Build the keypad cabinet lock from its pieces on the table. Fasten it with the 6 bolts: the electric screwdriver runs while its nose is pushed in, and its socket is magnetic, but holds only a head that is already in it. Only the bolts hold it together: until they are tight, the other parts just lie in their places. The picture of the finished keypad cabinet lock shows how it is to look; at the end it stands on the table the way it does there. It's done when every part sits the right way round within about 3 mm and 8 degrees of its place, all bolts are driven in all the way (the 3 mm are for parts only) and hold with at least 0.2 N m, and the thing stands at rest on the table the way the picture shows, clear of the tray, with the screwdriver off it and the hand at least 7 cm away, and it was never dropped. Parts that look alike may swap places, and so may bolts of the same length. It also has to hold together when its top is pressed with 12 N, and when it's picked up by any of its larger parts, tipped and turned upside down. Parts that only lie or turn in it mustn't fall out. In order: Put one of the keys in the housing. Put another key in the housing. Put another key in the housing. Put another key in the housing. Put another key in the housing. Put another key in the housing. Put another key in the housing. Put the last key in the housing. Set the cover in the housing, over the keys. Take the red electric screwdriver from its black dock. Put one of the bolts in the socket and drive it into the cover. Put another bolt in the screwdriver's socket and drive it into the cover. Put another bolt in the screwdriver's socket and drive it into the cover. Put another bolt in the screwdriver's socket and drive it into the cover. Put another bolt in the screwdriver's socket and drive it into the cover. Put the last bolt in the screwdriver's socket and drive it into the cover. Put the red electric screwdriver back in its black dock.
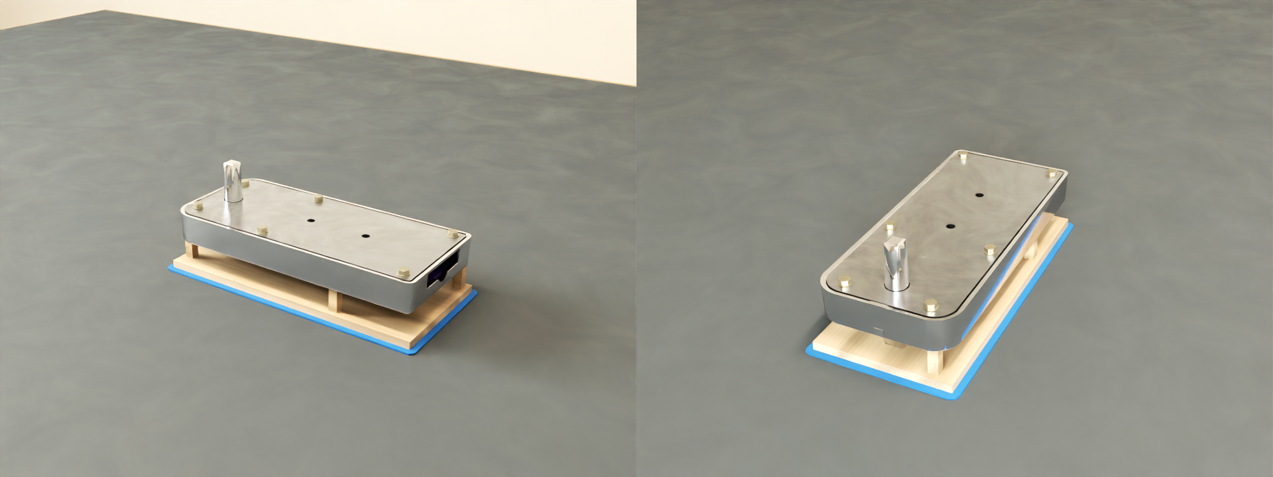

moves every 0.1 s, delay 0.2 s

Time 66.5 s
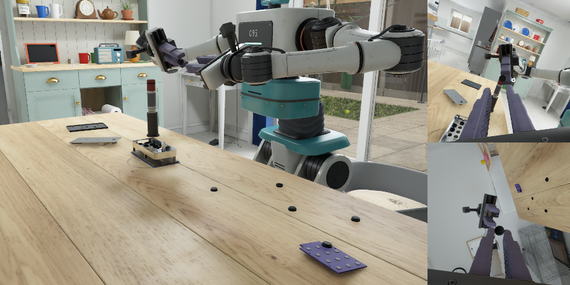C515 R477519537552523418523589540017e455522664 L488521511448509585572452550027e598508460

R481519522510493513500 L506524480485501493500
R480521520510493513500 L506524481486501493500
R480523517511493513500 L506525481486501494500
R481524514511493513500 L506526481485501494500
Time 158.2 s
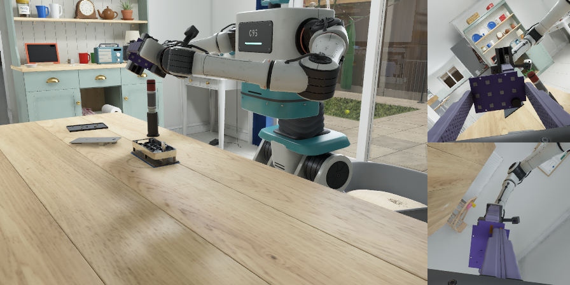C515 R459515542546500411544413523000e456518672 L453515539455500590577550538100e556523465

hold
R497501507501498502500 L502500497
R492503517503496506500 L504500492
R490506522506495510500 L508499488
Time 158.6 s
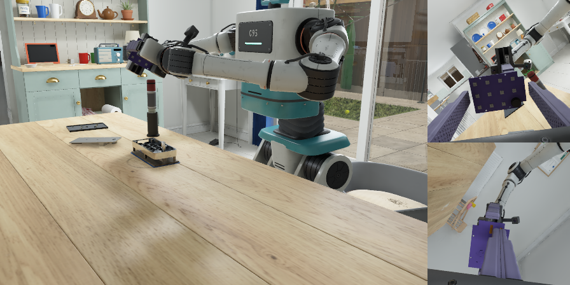C515 R459515543547501412545414523000e456517672 L453515538455500589577550538106e557523465

R490510523507493512500 L511497486
R490511524508491513500 L514494486
R489513524508491514500 L517491486
R490514523508492514500 L521488489
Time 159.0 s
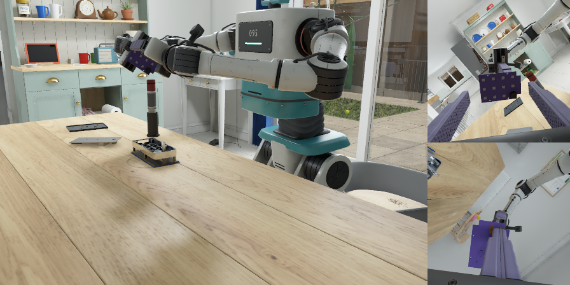C515 R454519553554518418557421520000e456511673 L458514532455500589577550539106e562522463

R490515522508492513500 L522486493
R489517521508492513500 L521485496
R489520520509491514500 L520485497
R490522518509491514500 L519486499
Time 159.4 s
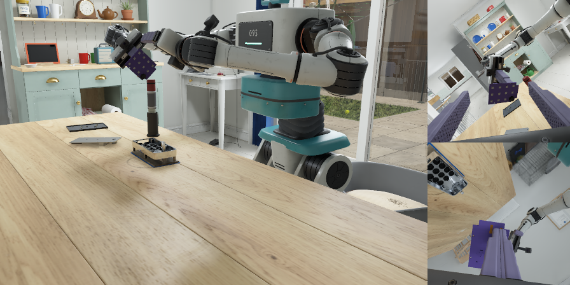C515 R449526563557539428570432519000e455507672 L467508529455500589577550539106e571519460

R491524515508492513500 L517488500
R493527510508492513500e497492492 L513490500
R496528505508492514500 L511492500
R499528499508492514500 L509494500
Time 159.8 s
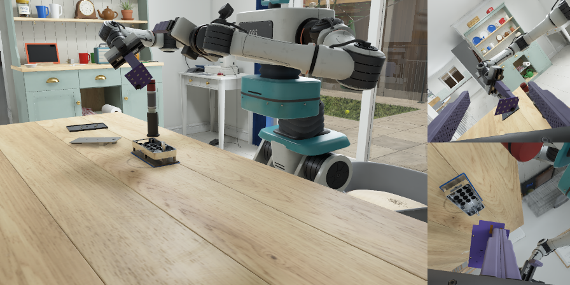C515 R445537570556559441581445521000e454504669 L474502529455500589577550539106e578516459

R500527494508492513500 L507495501
R501526491508492513500
R503524489508492514500 L501499500
R504522487508492514500
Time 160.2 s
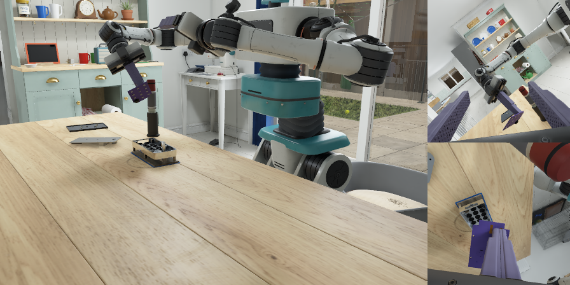C515 R445549568548576456588460526000e451502662 L477500529455500589577550539106e581515459

R504520486508492514500
R504520486508492514500
R505519485508492513500
R505518484507492513500e499490472
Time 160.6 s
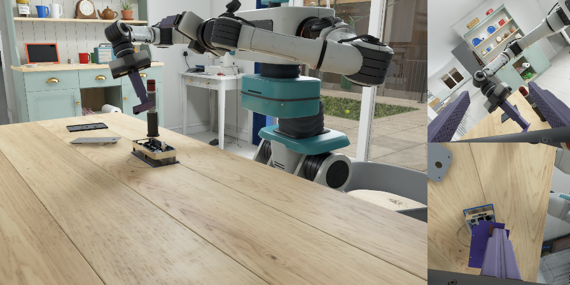C515 R447559562535589472591475534000e450500651 L478500529455500589577550538106e581515459

R505518485507492514500 Le501498499
R504517485508492514500 L500499499
R505517485508492513500
R504521487508492513500
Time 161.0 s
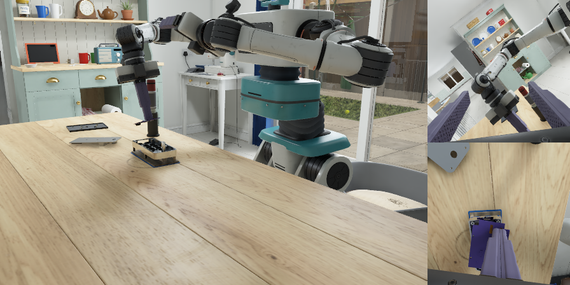C515 R449566555518597486589490543000e450495638 L478500529455500590577550538106e581514458

R502520488507492513500
R502519492505494511500
R501518496504496507500
R500512499502498503500
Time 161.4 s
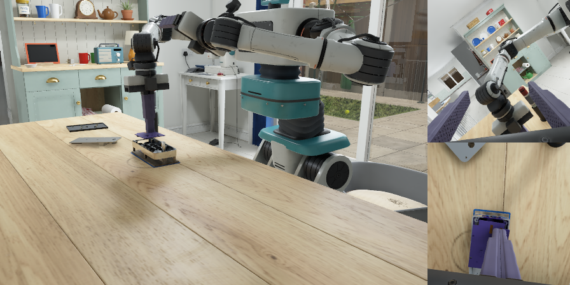C515 R451576550500600498585501553000e452494625 L478500529455500589577550539106e581514458

R499504500500499501500
hold
hold
hold
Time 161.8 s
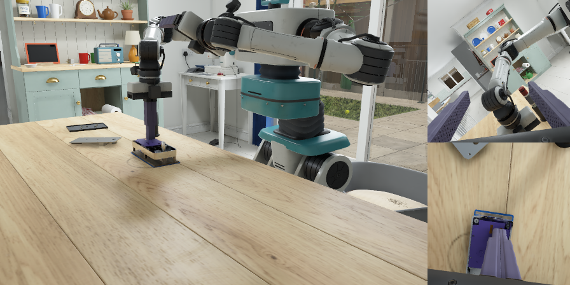C515 R451579550497600500584503555000e452495623 L478500529455500589577550538106e581514458

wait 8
R500501500501500499500
R500502500504500495500
R500503500506500492500
R499504500507500491500
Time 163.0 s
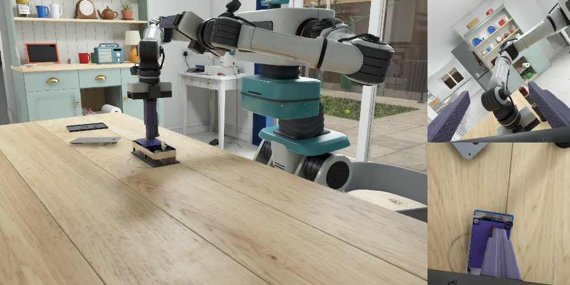C515 R451579550499600501584500555000e452496622 L478500529455500589577550538106e581514458

R499503500507500492500
R500503500504500495500
R501503499
R500502499
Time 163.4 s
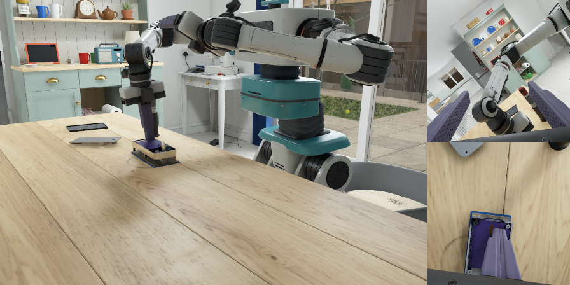C515 R450580550512599511583484554000e454500615 L478500529455500589577550539106e581514458

R499502499
R498502500
R497502500
hold
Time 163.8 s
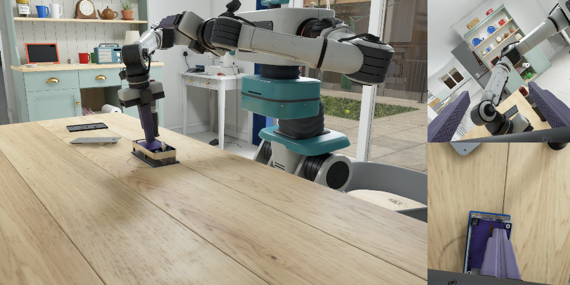C515 R451581550512599511583484554000e454500615 L478500529455500589577550538106e581514458

R498501498
hold
R498502498499500501500
R499503499496500505500
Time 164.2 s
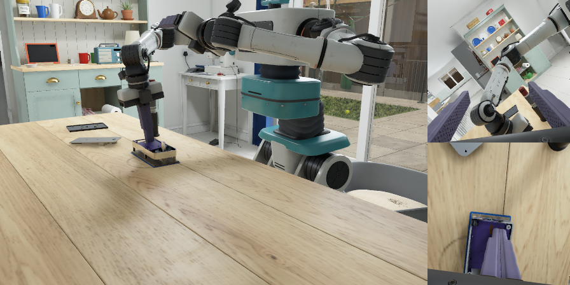C515 R450581550512599512583483554000e455500614 L478500529455500589577550538106e581514458

R499505499494500508500
R499505500494500509500
R499504500495500508500
hold
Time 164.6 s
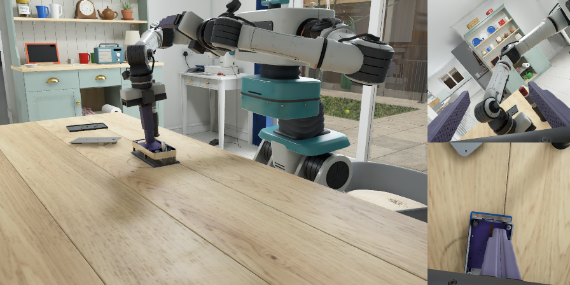C515 R450582550505600506584493554000e453498620 L478500529455500590577550538106e581514458

hold
hold
R500501499
hold
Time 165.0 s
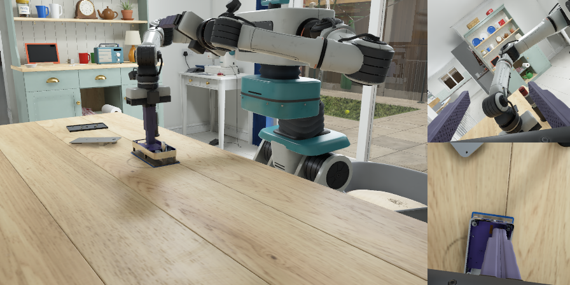C515 R450583550499600503584499554000e452498621 L478500529455500589577550538106e581514458

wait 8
R499500499
R499498499
R499496499502500498500
R499496500506501493500
R500497500509501490500
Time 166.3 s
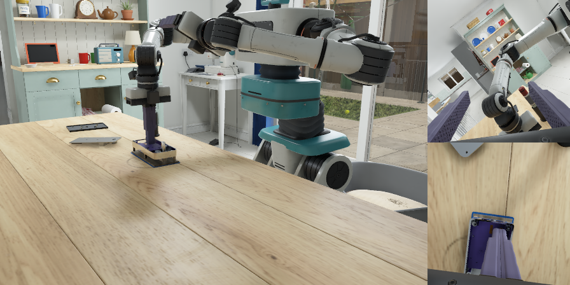C515 R450582550500600504584498554000e453498620 L478500529455500589577550538106e581514458

R500497500509500490500
R501499500506500493500
R501502500
R500503500
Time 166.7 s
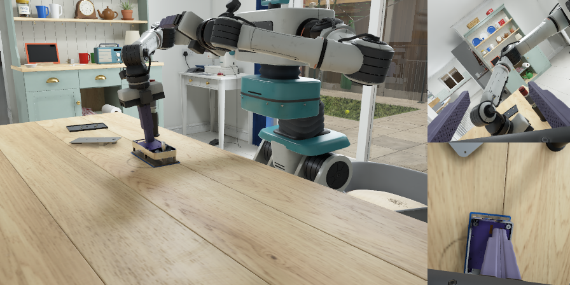C515 R450580550514598516583480552000e456501611 L478500529455500589577550539106e581514458

R499503499
R499502499
R499501500
hold
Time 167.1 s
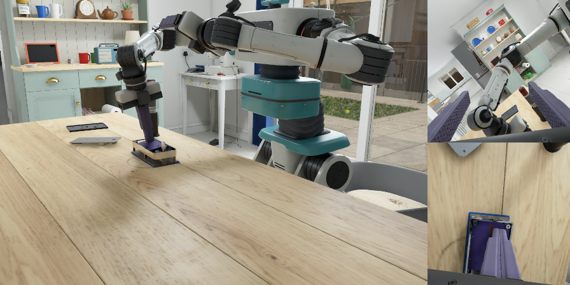C515 R450581550515597517583478552000e456501610 L478500529455500589577550538106e581514458

R499501499
hold
R498502498
R498503499498500503500
R499504499496500507500
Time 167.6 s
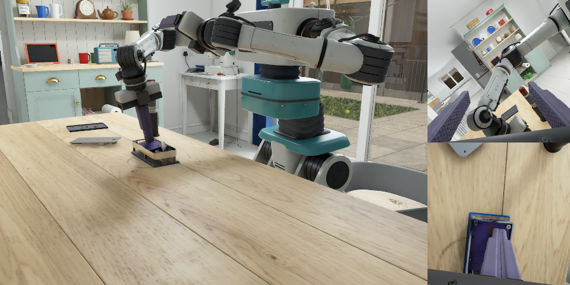C515 R450581550515597517583478552000e456501610 L478500529455500589577550538106e581514458

R499505499495500508500
R500505500494500509500
R500504500495500506500
R499503500498500502500
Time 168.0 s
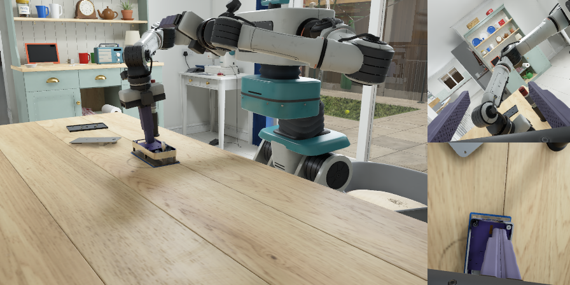C515 R450582550506599511584489553000e454499616 L478500529455500590577550538106e581514458

hold
hold
hold
hold
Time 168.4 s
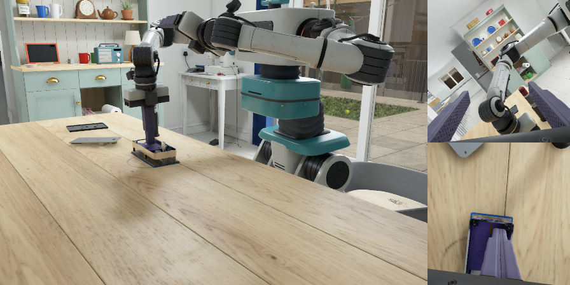C515 R450583550502600508584494553000e454498617 L478500529455500589577550538106e581514458

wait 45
R499501499
R499499499
R499497499
R499497500503500496500
R500497500506500492500
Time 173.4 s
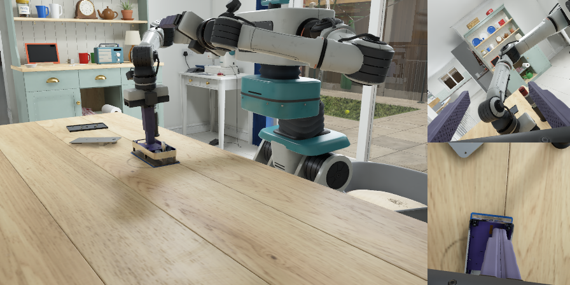C515 R450582550502600509584493553000e454498617 L478500529455500589577550538106e581514458

R500497500507500490500
R501497500507500490500
R501499501505500494500
R501503501502500498500
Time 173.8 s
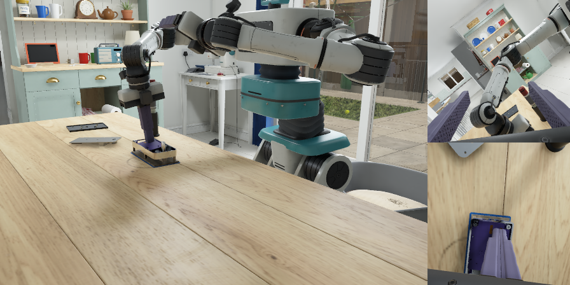C515 R450580550515597517583479552000e457501609 L478500529455500589577550539106e581514458

R500503500
R499503500
R498503500
hold
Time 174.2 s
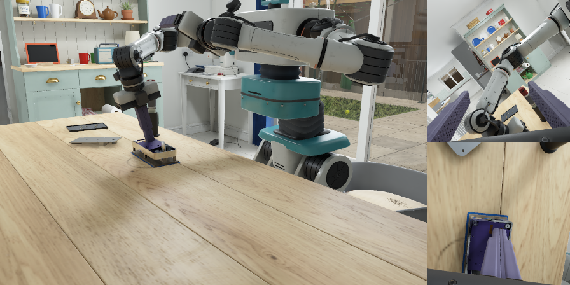C515 R450580550518596520582474551000e458502608 L478500529455500589577550538106e581514458

R498503500
R498503499
R498502499
R498502499500500501500
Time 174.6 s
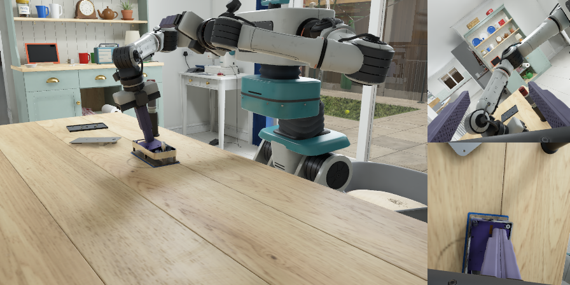C515 R450581550519596520582474552000e458502607 L478500529455500589577550538106e581514458

R498504499498500504500
R499505500496501507500
R499506500495501509500
R500506500495500509500
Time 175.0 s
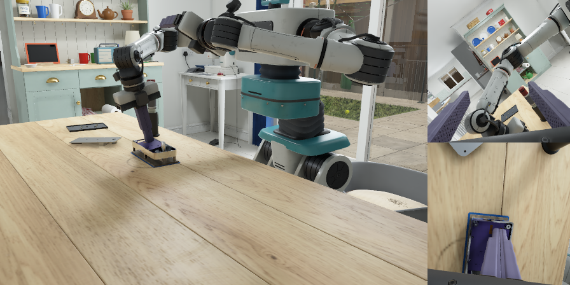C515 R450581550515597518582478552000e456501611 L478500529455500590577550538106e581514458

R499505500497500506500
R499503500
hold
hold
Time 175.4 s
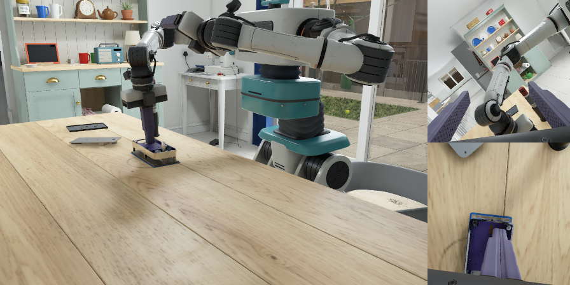C515 R450582550505599512584490553000e454499615 L478500529455500590577550538106e581514458

hold
hold
R499503500500500500500
hold
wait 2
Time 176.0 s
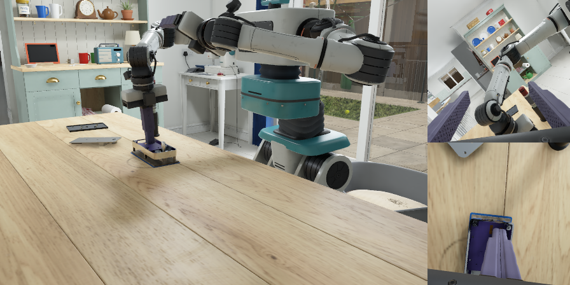C515 R450582550505599512584489553000e454499615 L478500529455500589577550538106e581514458

hold
hold
hold
hold
hold
hold
hold
hold
hold
hold
hold
hold
hold
hold
hold
hold
hold
hold
R499502500
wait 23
R499501500
R499499500
R499496500503500497500
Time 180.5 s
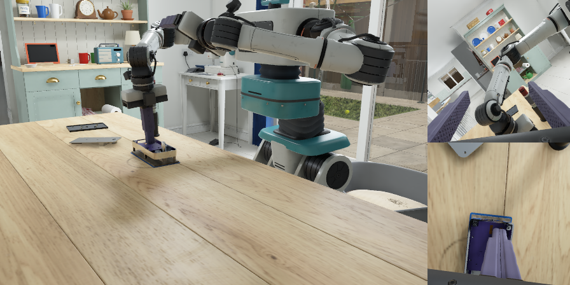C515 R450582550505599512584489553000e454499615 L478500529455500589577550538106e581514458

R500494500505500494500
R501495500504500495500
hold
hold
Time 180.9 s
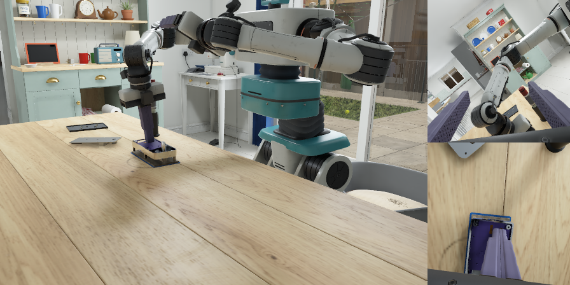C515 R450580550511598516583482552000e456500611 L478500529455500589577550539106e581514458

hold
R500500500
hold
hold
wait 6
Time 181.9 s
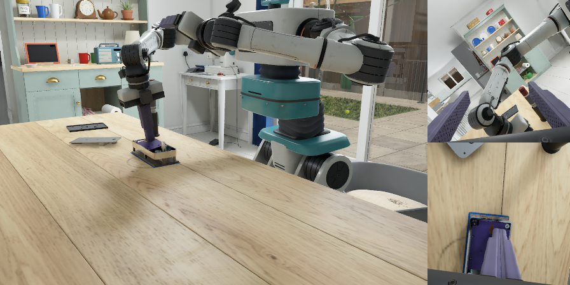C515 R451580550511598517583481552000e456500611 L478500529455500589577550538106e581514458

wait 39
R500501500500500501500
R499501500501499502500
R499502500501499502500
R500503500
R500504500
hold
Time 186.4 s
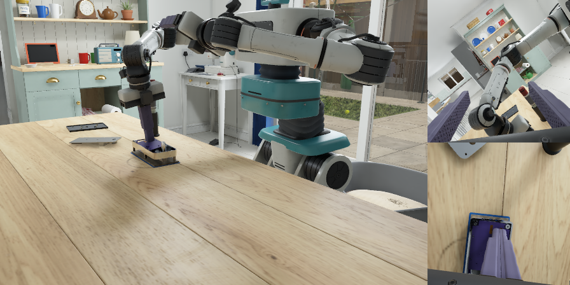C515 R450581550509598518583483553000e456500611 L478500529455500589577550538106e581514458

R499502499
R498502500
hold
R498502499
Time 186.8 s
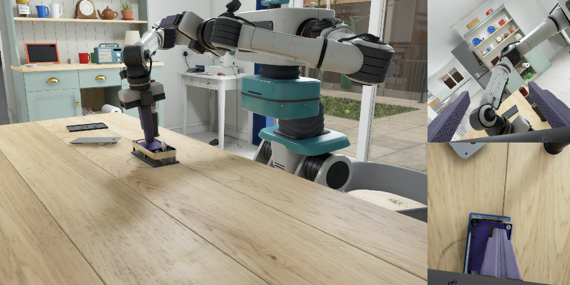C515 R450581550509598518583483553000e456500611 L478500529455500589577550538106e581514458

hold
hold
R498503499499500503500
R498504499497500506500
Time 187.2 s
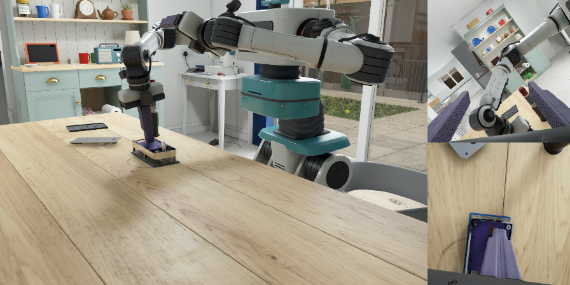C515 R450581550509598518583482553000e456500610 L478500529455500589577550538106e581514458

R498505500495500509500
R499506500495500509500
R499505500496500507500
hold
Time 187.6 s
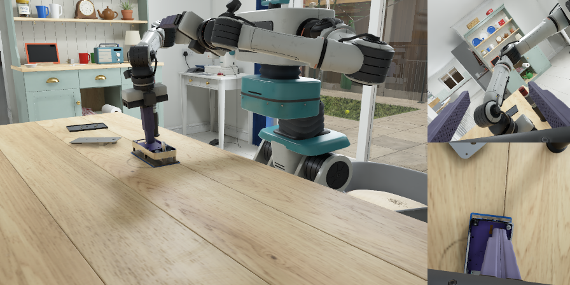C515 R450582550500599512584494554000e454498615 L478500529455500590577550538106e581514458

hold
hold
hold
hold
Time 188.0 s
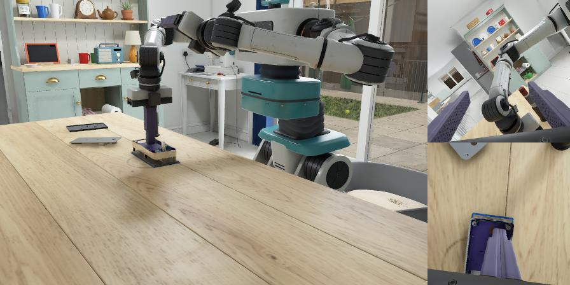C515 R450583550496599509584499554000e454497616 L478500529455500589577550538106e581514458

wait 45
R499502500
R499501500500500500514
R499501500500500500507
hold
hold
hold
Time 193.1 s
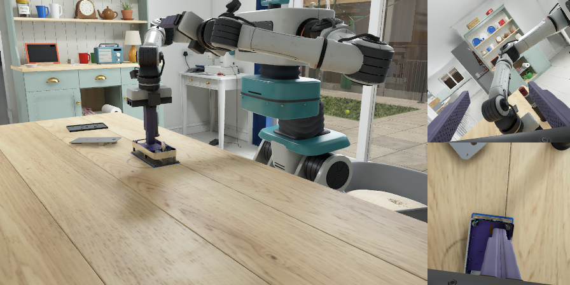C515 R450583550496600509584498554002e454497617 L478500529455500589577550538106e581514458

R500501500501500500500
hold
hold
hold
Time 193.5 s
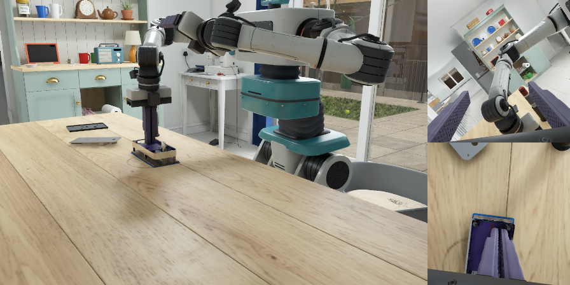C515 R450583550496599510584498554004e454497616 L478500529455500589577550538106e581514458

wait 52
R500500500499500500500
R501496499495500498500
R502491497490500496500
R501492498492500497500
